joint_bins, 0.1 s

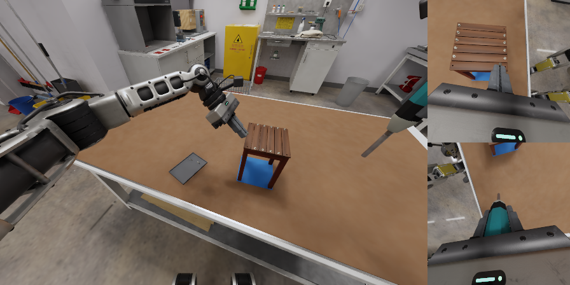R joints 135 73 -104 103 -70 115 -41, 355 -377 398, 0 0 -100, 96 -27 0, 34. L joints 81 12 -79 68 -62 71 -68, 468 -93 236, -27 -66 -70, -90 44 -7, 2. Torso joints 412. Base. Head 0 44. Camera 122 0 529, 72 0 -70, 0 -100 0

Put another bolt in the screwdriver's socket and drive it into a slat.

128 128 128 128 128 128 128 3 120 132 135 128 135 125 122 0 128 128 128 128 128 128
